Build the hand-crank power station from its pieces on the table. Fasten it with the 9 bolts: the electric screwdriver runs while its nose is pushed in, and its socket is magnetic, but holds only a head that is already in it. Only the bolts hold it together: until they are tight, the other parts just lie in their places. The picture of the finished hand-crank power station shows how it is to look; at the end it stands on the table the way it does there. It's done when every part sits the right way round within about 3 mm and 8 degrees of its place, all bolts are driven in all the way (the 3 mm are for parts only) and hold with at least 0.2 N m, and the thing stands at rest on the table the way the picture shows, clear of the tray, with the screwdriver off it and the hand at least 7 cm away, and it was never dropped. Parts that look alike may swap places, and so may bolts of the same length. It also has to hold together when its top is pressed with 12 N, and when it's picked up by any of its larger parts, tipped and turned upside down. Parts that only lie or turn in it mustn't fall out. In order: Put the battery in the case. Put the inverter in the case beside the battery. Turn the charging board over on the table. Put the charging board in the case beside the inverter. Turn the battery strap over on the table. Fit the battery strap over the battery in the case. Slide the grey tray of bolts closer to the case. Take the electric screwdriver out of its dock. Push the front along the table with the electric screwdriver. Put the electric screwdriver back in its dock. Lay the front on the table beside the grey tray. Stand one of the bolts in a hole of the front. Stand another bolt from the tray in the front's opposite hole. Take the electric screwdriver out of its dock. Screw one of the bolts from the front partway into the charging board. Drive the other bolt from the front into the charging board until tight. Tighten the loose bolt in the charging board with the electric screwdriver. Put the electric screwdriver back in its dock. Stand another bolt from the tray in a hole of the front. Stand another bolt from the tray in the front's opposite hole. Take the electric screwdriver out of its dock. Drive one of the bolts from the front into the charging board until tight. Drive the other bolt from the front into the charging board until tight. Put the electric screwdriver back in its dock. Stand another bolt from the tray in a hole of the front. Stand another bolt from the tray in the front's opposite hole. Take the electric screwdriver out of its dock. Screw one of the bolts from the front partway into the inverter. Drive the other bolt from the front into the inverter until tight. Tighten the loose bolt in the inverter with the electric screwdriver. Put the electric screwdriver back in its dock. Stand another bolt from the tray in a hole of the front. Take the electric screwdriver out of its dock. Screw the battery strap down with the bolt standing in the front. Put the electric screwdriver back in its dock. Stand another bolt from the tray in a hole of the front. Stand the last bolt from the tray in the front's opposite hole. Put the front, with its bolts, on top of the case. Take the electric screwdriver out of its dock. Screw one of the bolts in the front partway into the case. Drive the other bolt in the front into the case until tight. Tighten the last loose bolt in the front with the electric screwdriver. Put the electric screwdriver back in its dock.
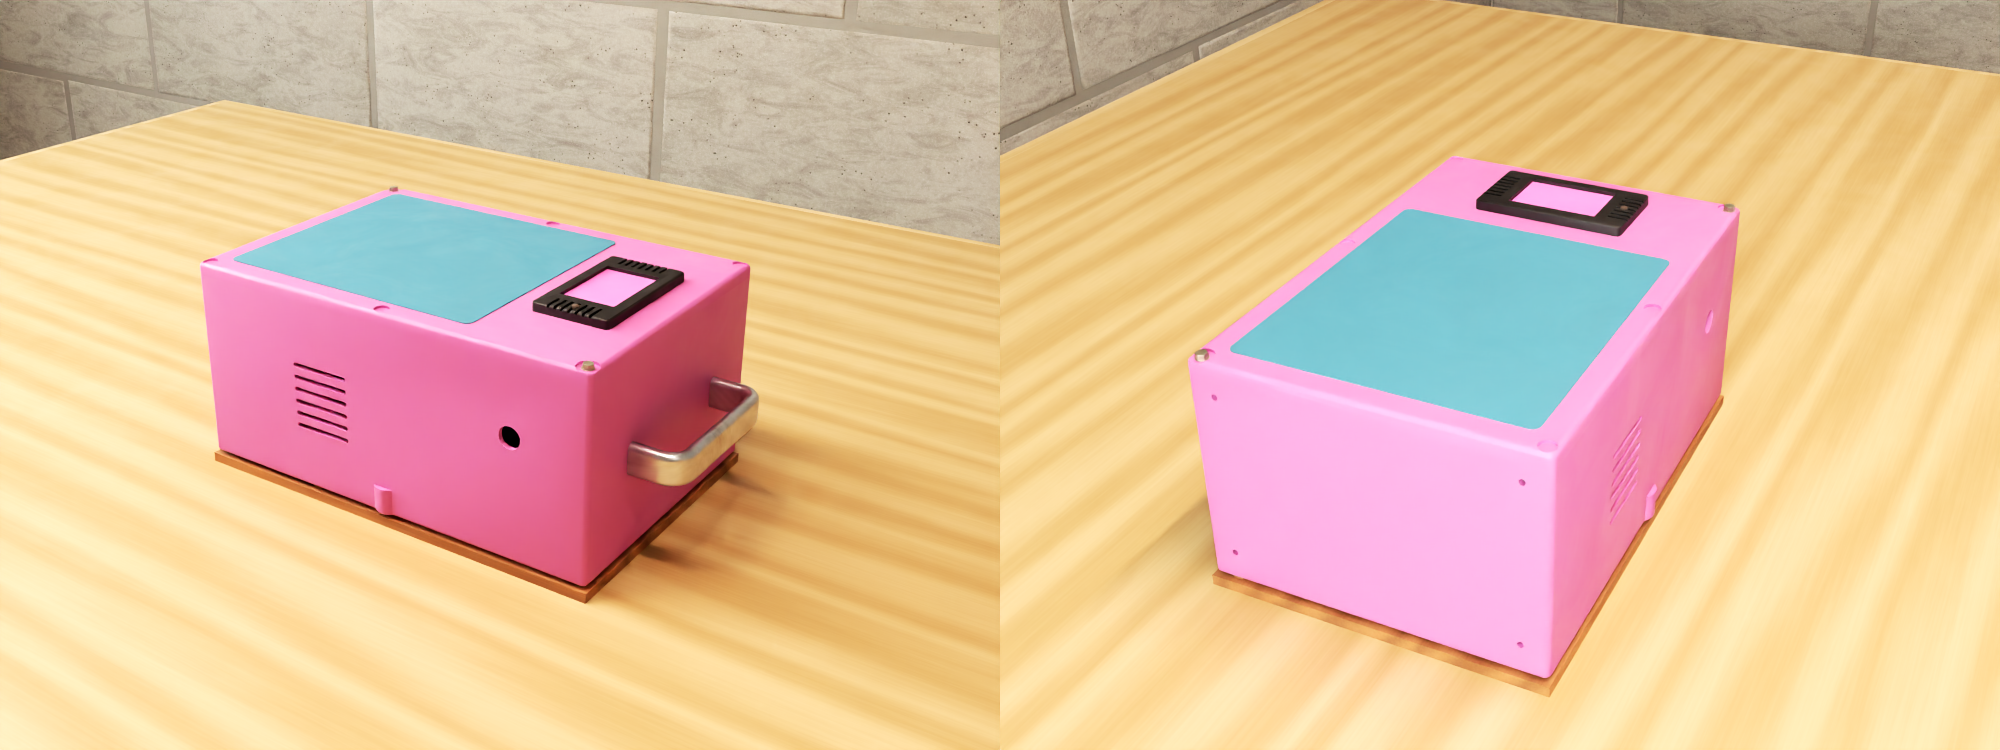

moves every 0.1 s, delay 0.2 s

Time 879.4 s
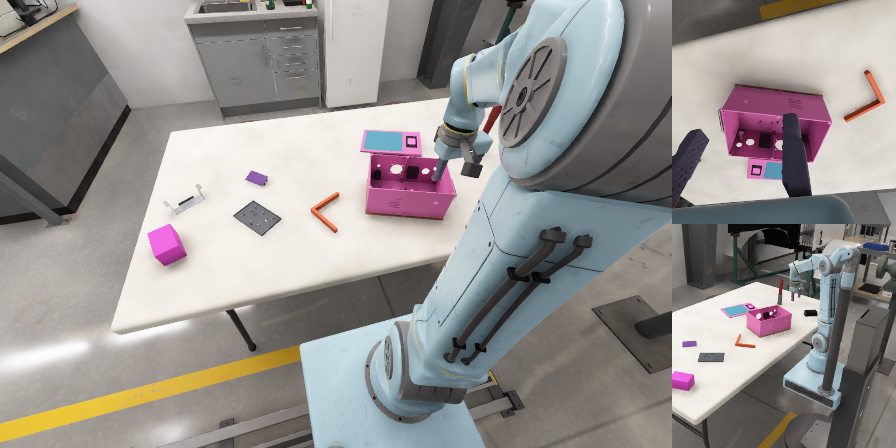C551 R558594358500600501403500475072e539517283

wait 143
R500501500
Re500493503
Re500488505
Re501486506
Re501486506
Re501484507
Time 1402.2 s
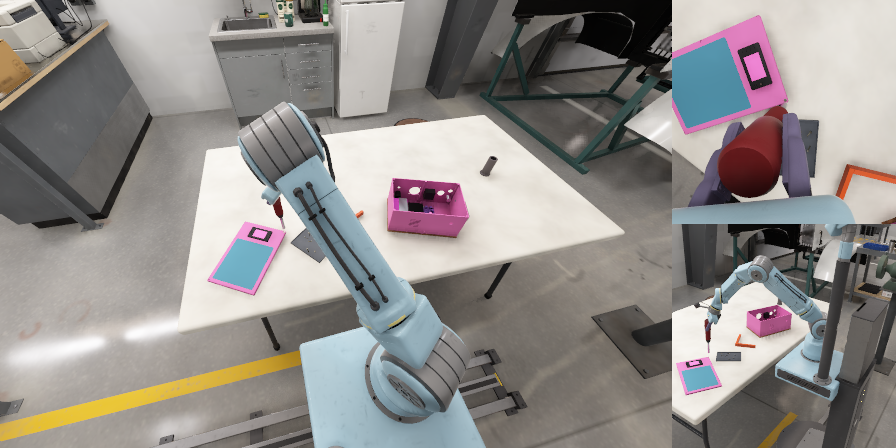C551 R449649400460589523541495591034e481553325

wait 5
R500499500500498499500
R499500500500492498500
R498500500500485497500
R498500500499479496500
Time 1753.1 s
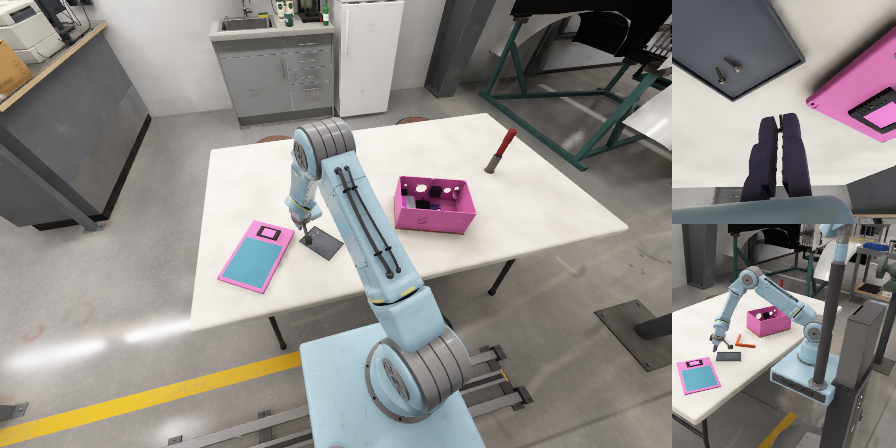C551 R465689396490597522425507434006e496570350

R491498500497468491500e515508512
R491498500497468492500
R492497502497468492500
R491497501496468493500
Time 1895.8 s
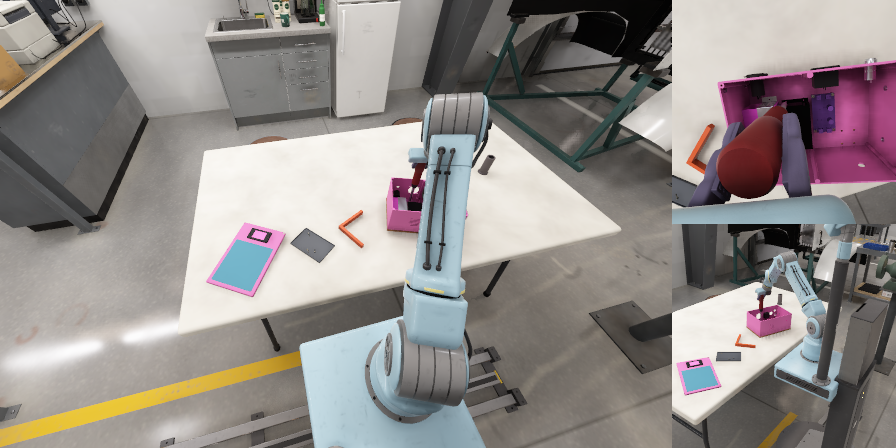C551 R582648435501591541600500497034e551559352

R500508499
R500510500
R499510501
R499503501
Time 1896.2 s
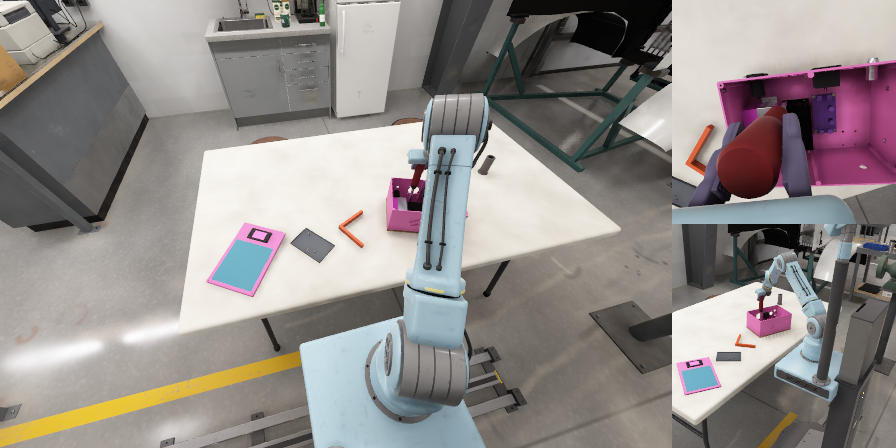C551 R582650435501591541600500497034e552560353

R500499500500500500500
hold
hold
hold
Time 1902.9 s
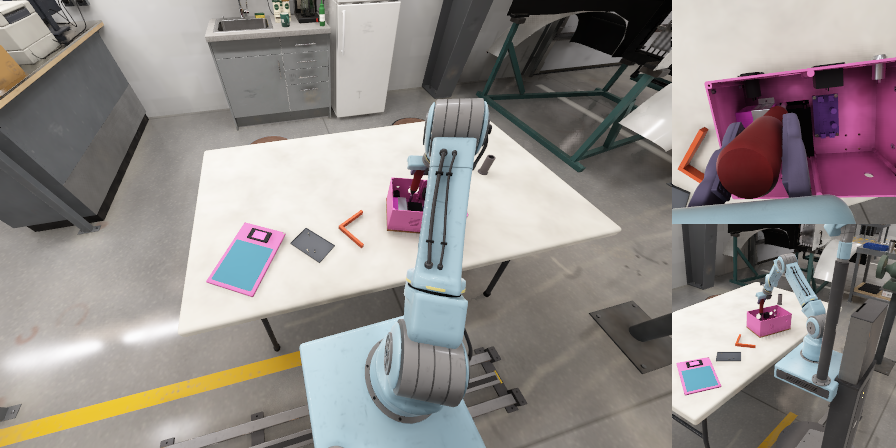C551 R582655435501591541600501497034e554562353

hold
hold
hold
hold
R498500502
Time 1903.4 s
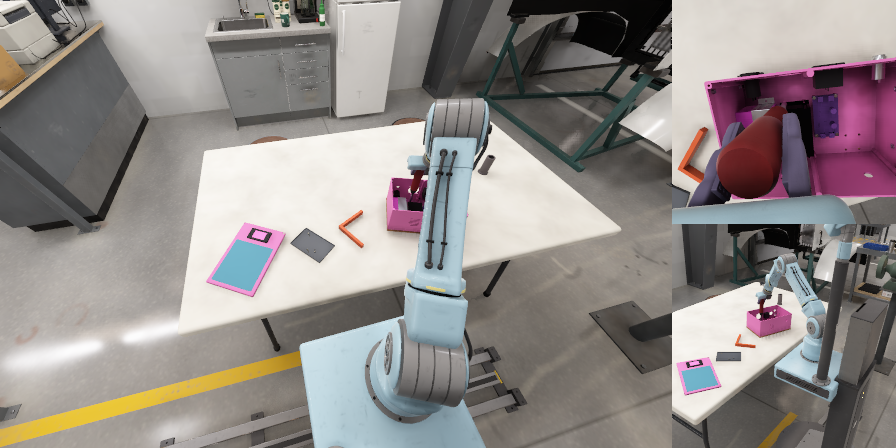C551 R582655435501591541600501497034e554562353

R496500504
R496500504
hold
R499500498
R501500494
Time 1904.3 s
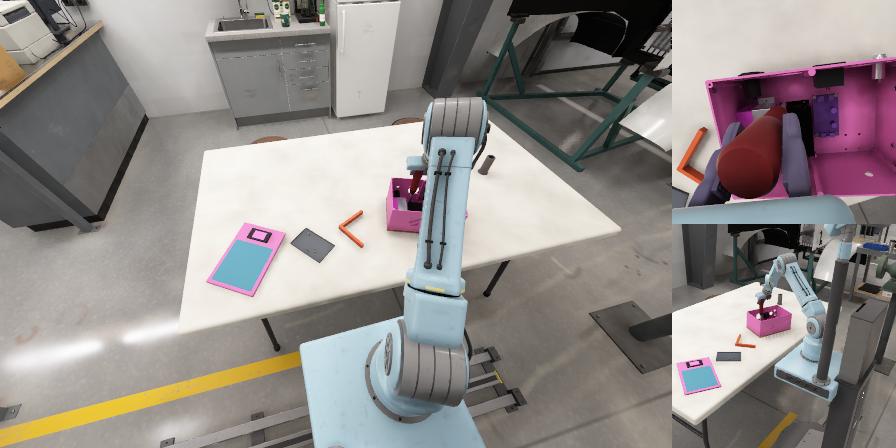C551 R582655435502591542600500497034e553561353

R502500505
R501500503
hold
hold
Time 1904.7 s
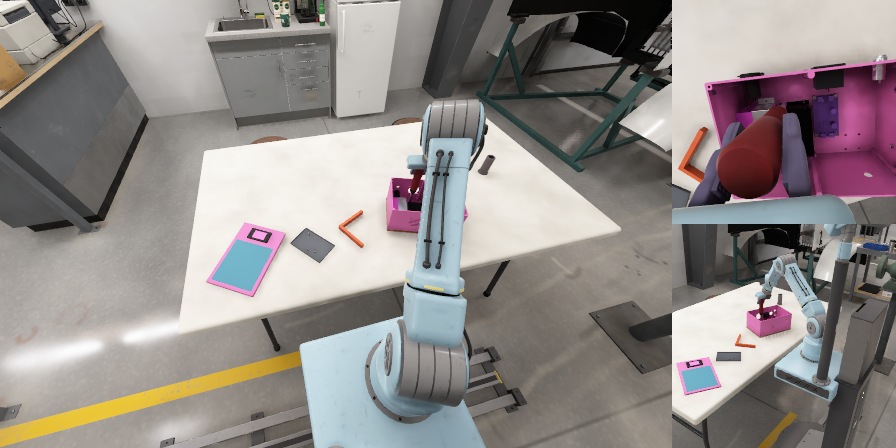C551 R582655436501592540600500497034e553563354

hold
hold
hold
hold
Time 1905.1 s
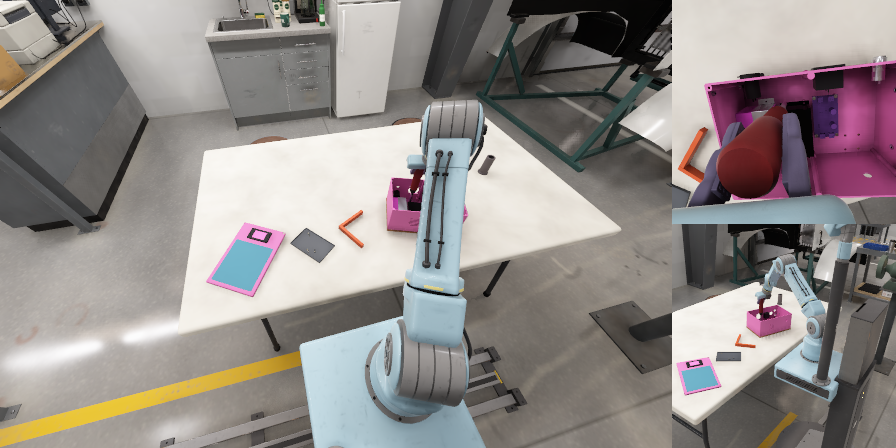C551 R582655436501592540600500497034e553563354

R500500500
R500501499
R500502498
R500503498
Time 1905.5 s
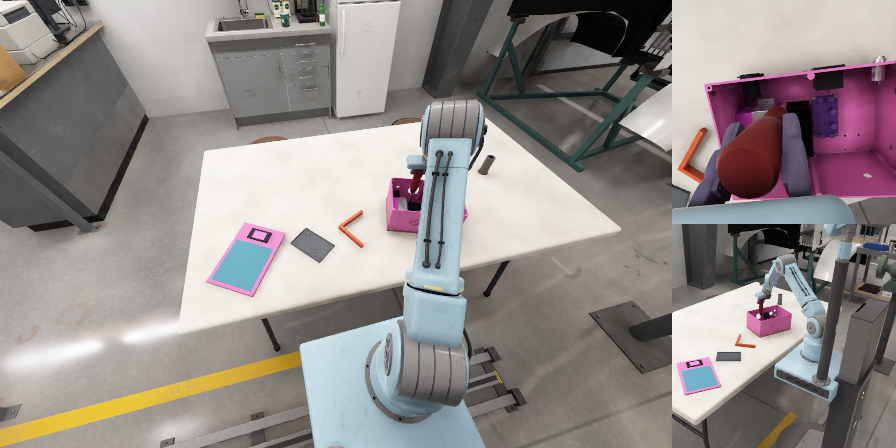C551 R582655436501592540600500497034e553563354

R500504499
hold
R500504500
hold
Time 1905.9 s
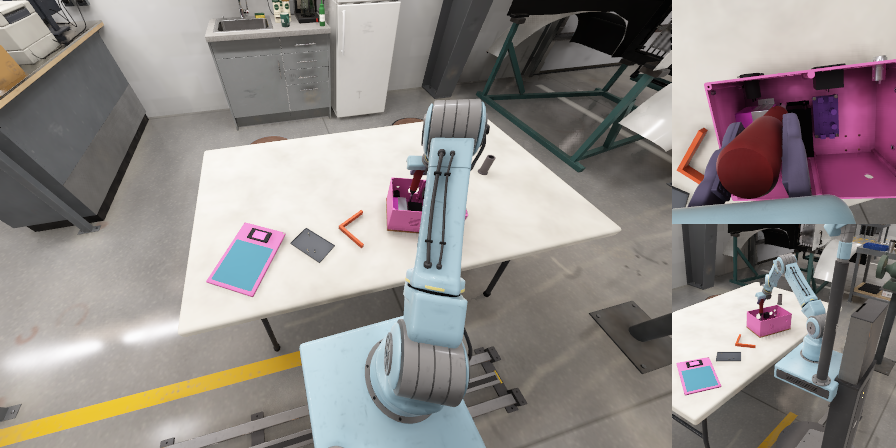C551 R582656435501591541600500497034e553562354

R500504500
R500504499
hold
R500504499
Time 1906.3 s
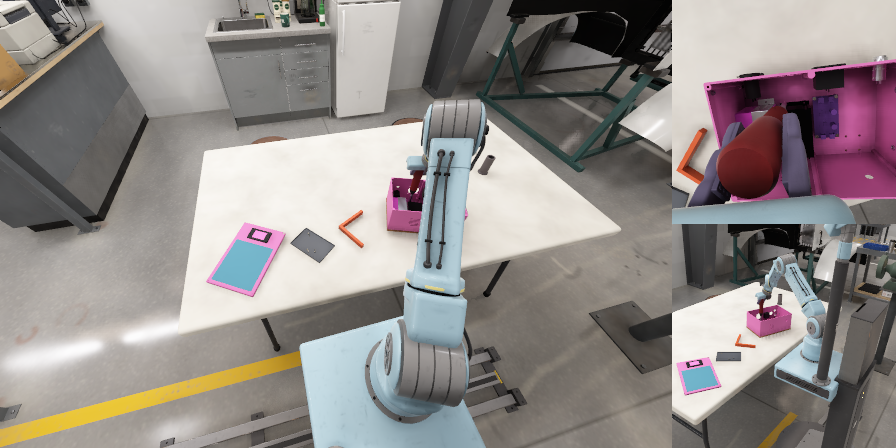C551 R582656435501591541600500497034e553563354

R500505500
hold
hold
R500504499
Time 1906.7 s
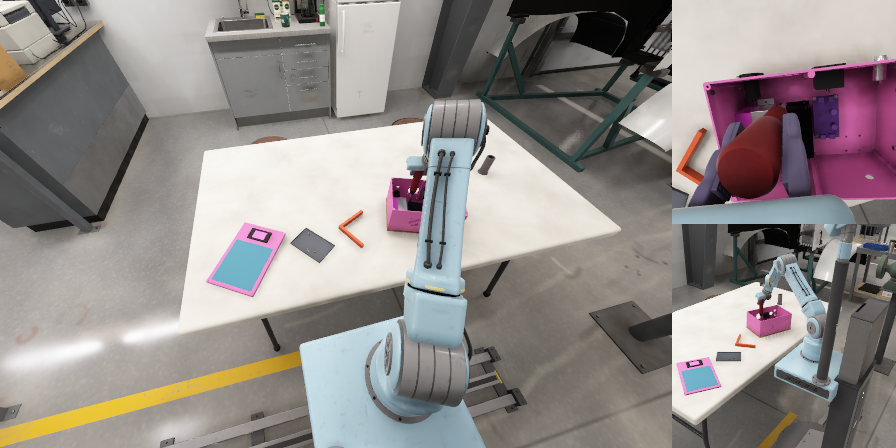C551 R582656435501591541600500497034e553563354

R500503499
R500501499
R499499500
R499499500
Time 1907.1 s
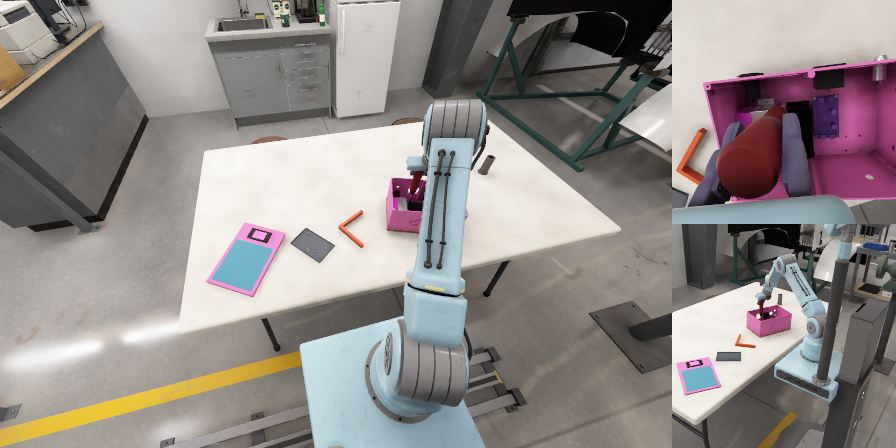C551 R582655435501591541600500497034e553562354

R499499500
hold
R500499500
hold
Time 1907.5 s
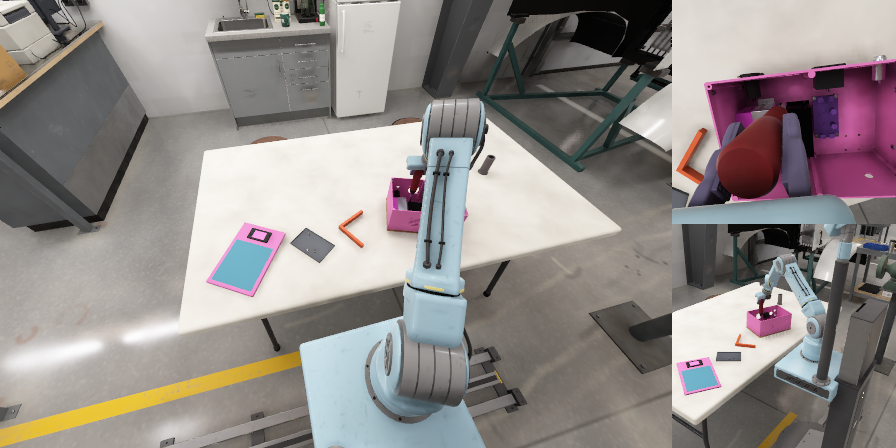C551 R582655435502591541600499497034e552562354

hold
hold
hold
R500498500
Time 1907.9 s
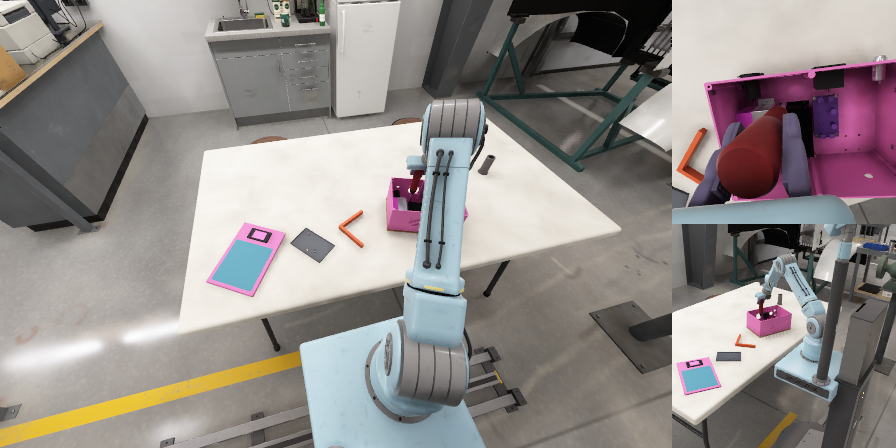C551 R582655435502591541600500497034e552562354

R500496500
R500494500
R500493500
R499495499
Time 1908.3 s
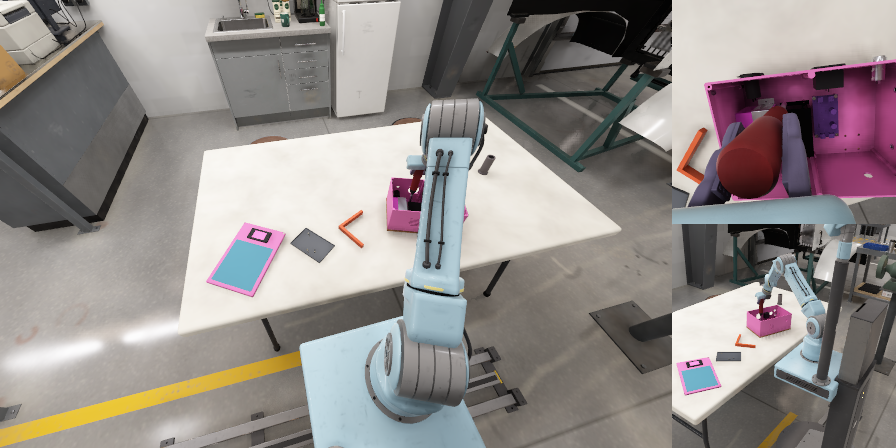C551 R582654436502591541600500497034e552562354

R499497500
R500497499
R501497499
R501496500
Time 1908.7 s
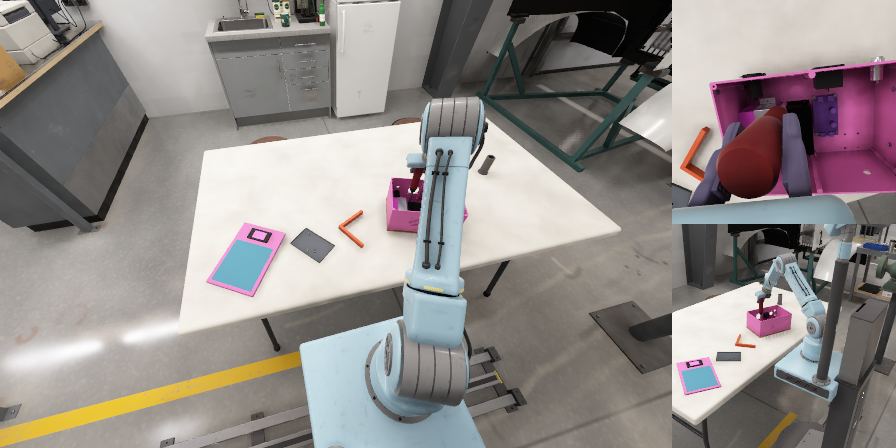C551 R582653435502591541600500497034e552561353

R500496500
R500495500
R501494499
R501492500
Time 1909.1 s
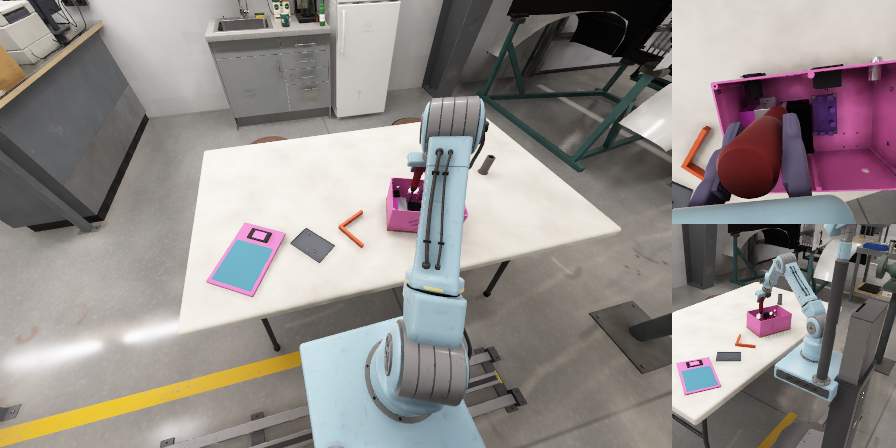C551 R582652435502591541600500497034e551561353

R500489500
R499487500
R499486500
R499489500
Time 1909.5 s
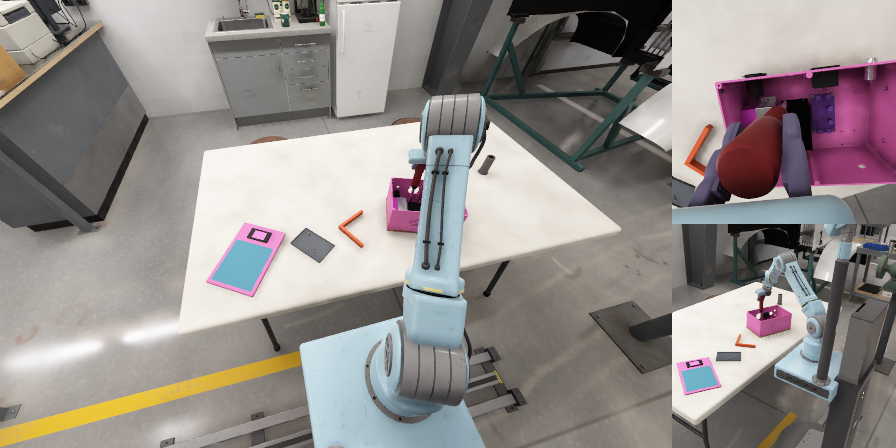C551 R582647435502591541600500497034e551559352

R500494500
Re503498499
hold
hold
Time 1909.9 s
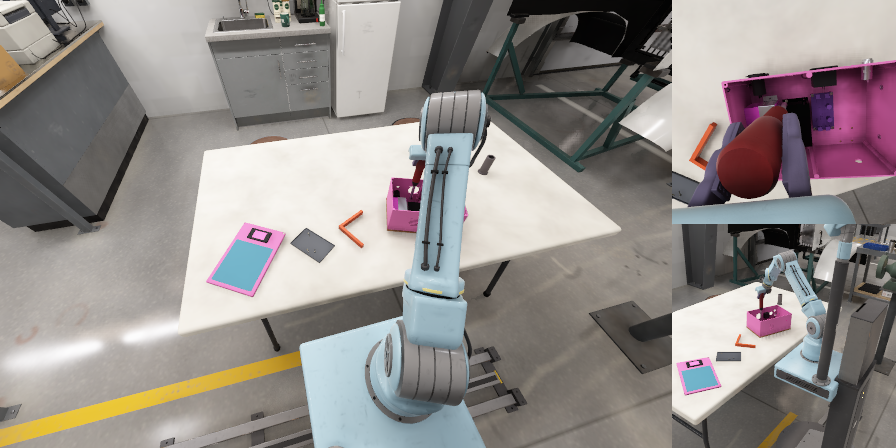C551 R582645435502591541600500497034e551558351

hold
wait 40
R500496500
R500486500
R500474500
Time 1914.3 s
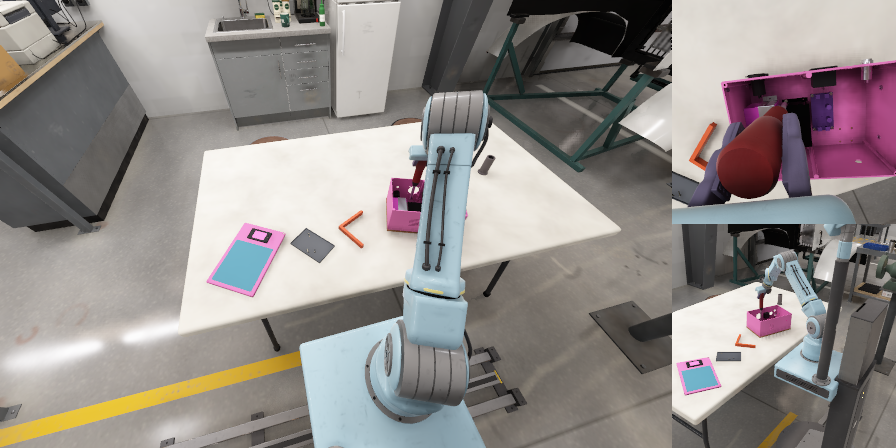C551 R582645435502591541600500497034e551558351

R499465500
R498462500
R494461498500499500500
R487467495499496499500
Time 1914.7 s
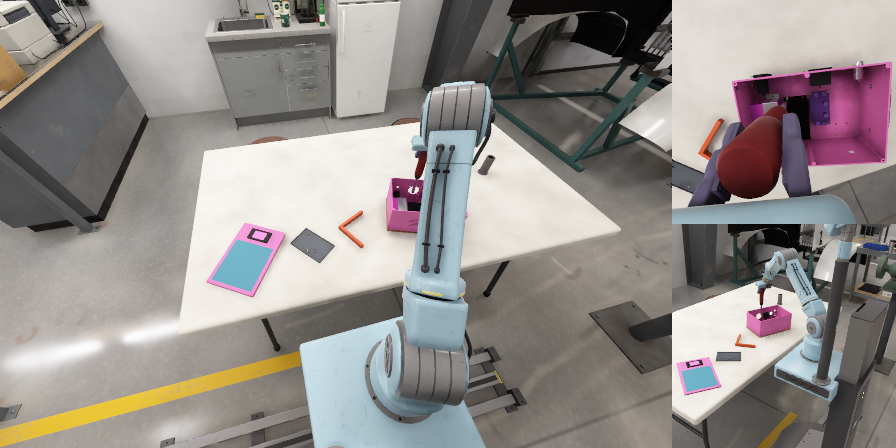C551 R581630435501591541600500497034e548553347

R471483493498491499500
R457499490498488499500
R450507486498486500500e486488488
R447507484498485500500
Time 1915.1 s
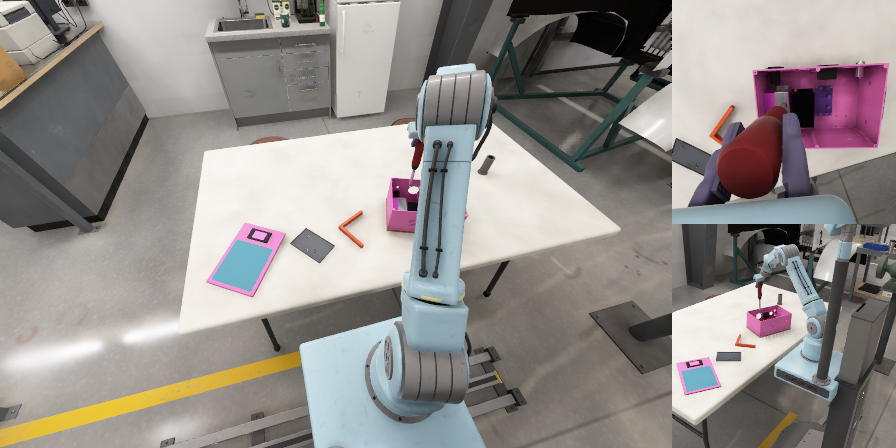C551 R570624433498592539600498508034e543547342

R447507483498485500500
R448508484498485500500
R449508484498485500500
R449508484498485500500
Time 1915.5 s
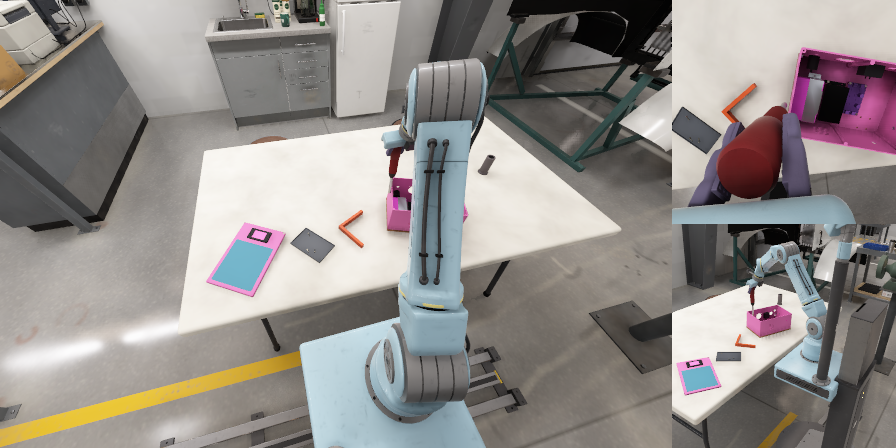C551 R547627426490593535595498531034e536542338

R449508484499485500500e489495493
R450508484499485501500
R451508485500485501500
R450509485500485501500
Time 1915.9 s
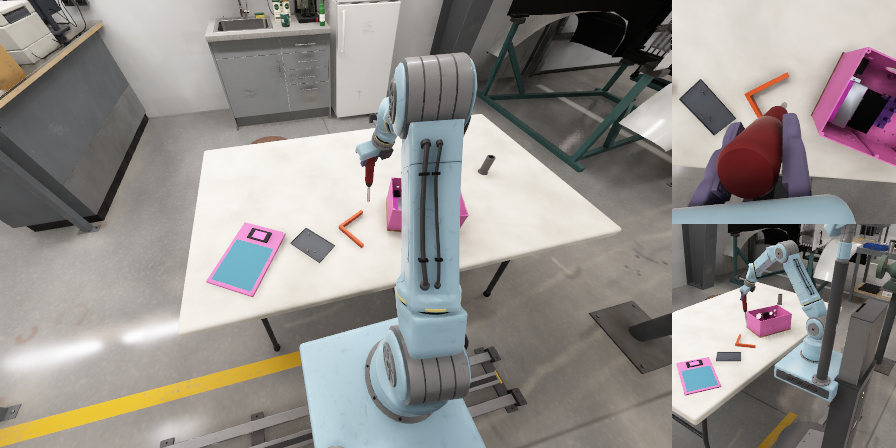C551 R525631419483594531586499551034e530540335

R449510485500485501500
R449510485500485501500
R448509484501485501500
R447508483501485501500e488503502
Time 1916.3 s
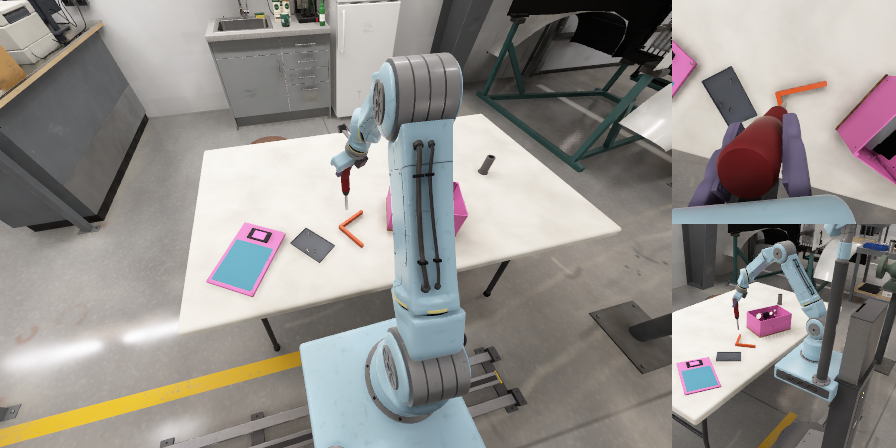C551 R503636413476593527572499569034e525540334

R448507484501485502500
R450506486501485502500
R450506485502485502500
R447507484502485502500
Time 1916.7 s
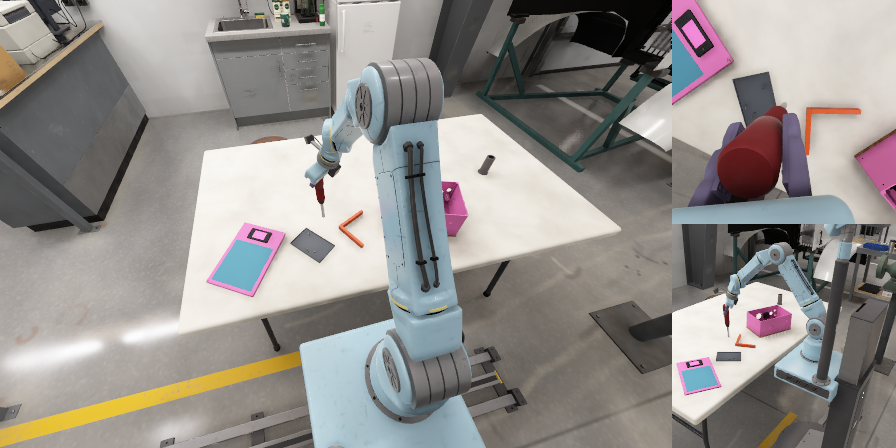C551 R481639407468592522555499584034e519542335

R448509484503486502500
R451511485503486502500
R458516488502488502500
R469521492501491502500
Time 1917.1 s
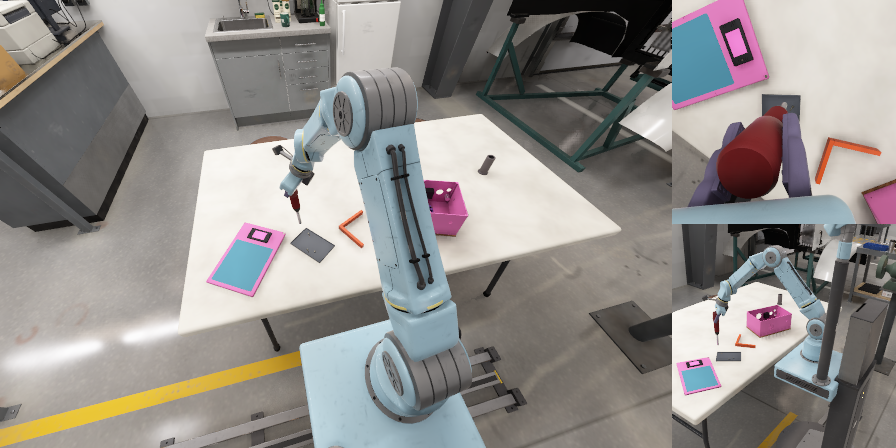C551 R458644400462590519535496593034e511545337

R484522496
R496518498
R500510499
R501502500500500500500
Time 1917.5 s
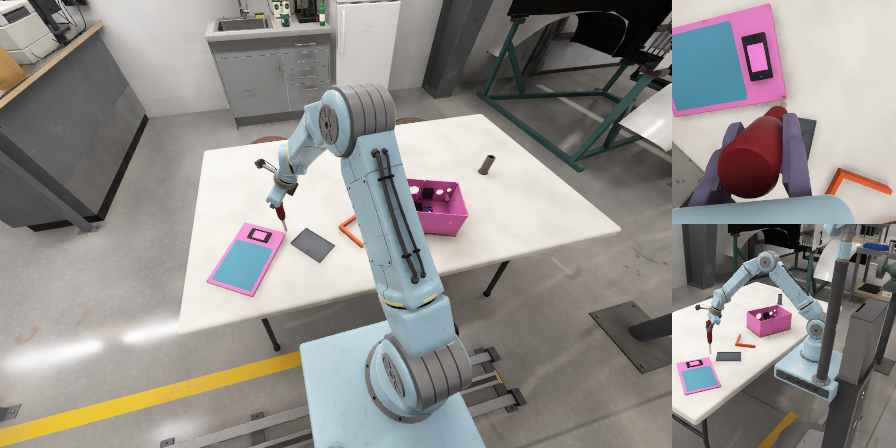C551 R450653398459590516528495596034e507552342

hold
hold
hold
hold
hold
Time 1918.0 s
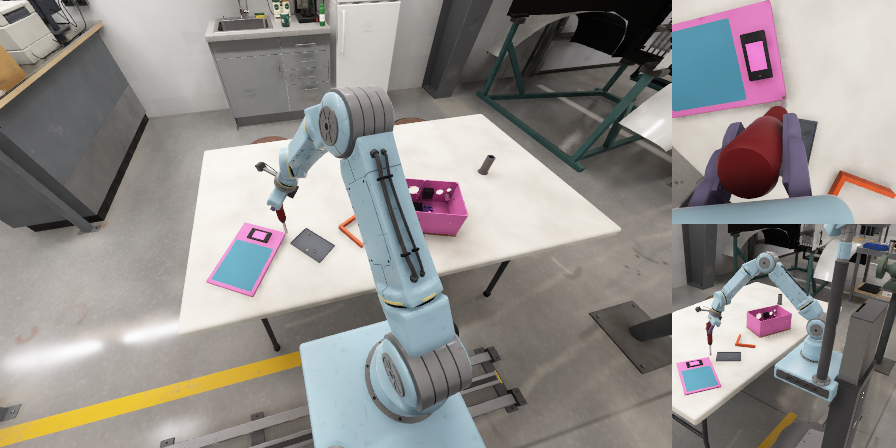C551 R450654398459590516528495596034e507552342

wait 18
R499500500
R496501501
R493502502
R492502503
R493501502
R496501501
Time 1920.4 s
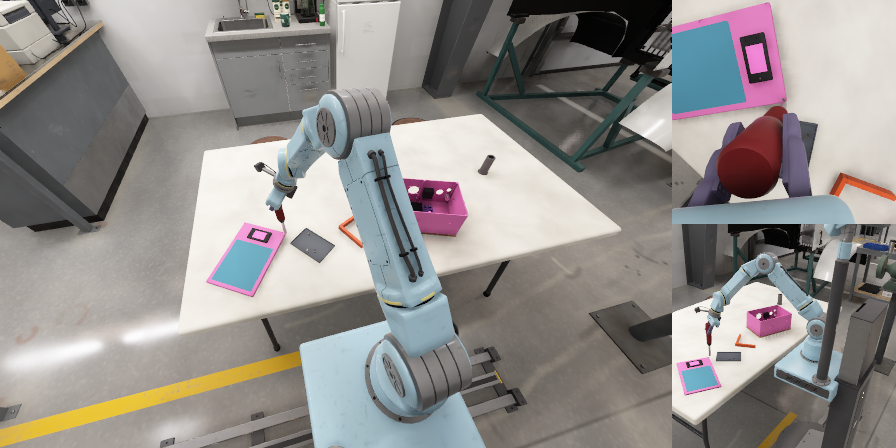C551 R448655398459590516528495596034e505554343

R499501500
hold
hold
hold
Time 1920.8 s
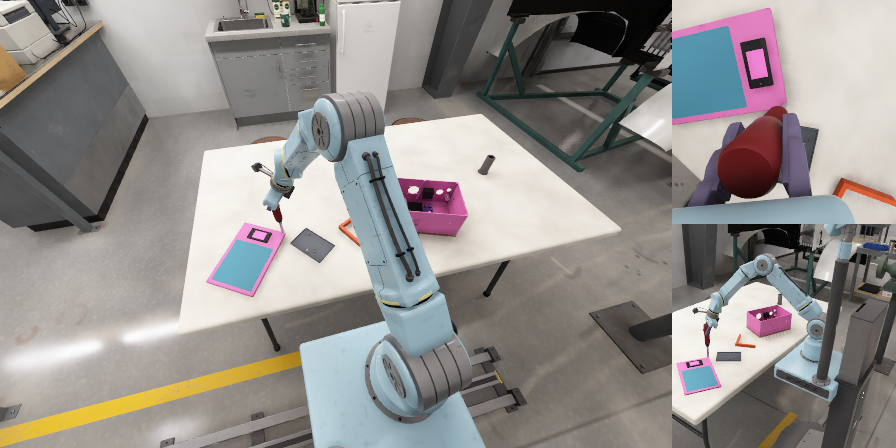C551 R446655399459590516528495596034e504554343

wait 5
R500500499
hold
R500501499
R501501500
R501501500
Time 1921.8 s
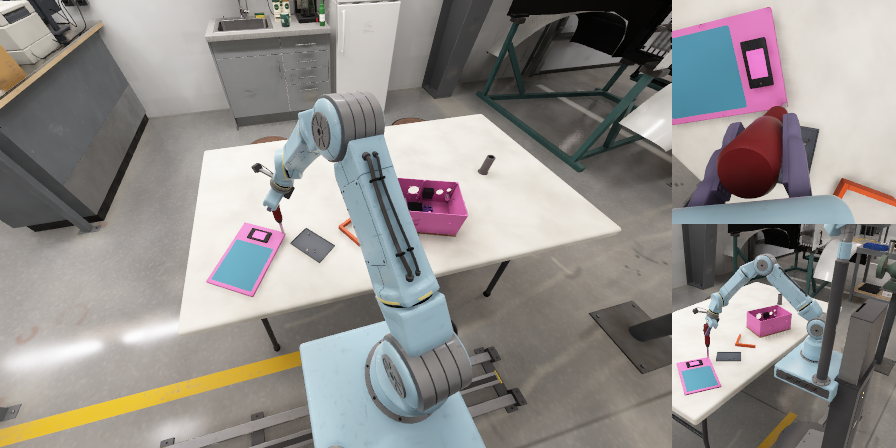C551 R446656399459590516528495596034e504555343

R500501500
R500501500500499500500
R499500500500493500500
R498500500500486500500
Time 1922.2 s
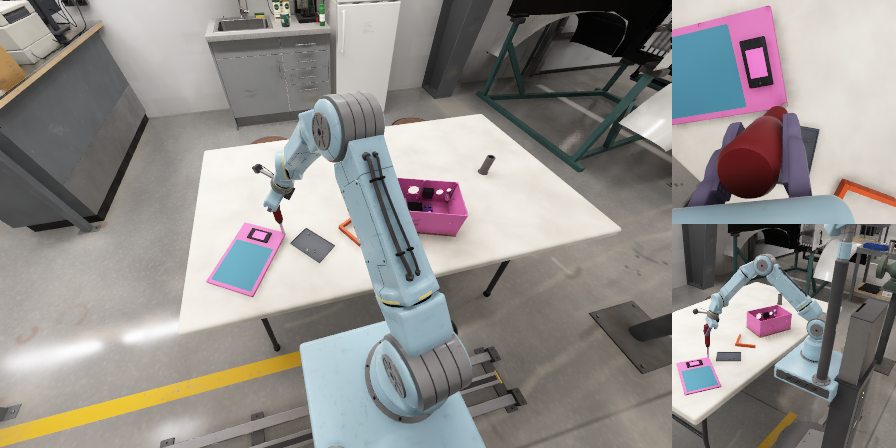C551 R446656399459590516528495596034e504555343

R497500499499483500500e511510513
R496500498499482500500
R497500497500481500500
R498500497500481500500
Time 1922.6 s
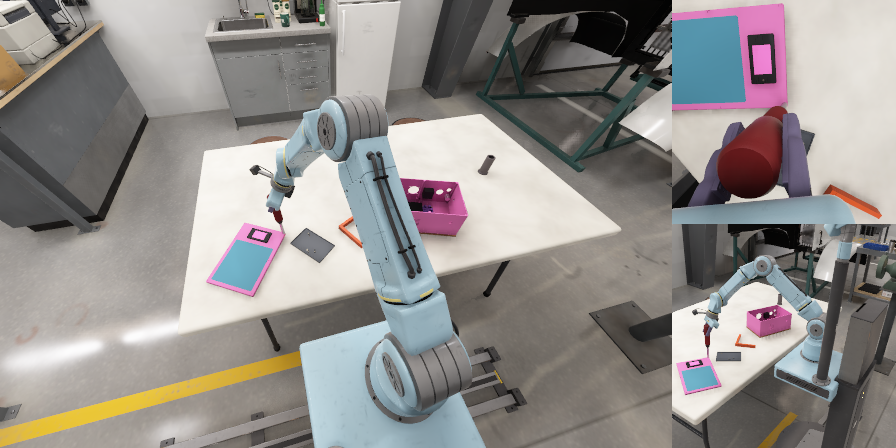C551 R445657399457590507508495600034e508558347

R498501499499482500500
R498501500499482500500
R497500499499482500500
R496499498500482500500
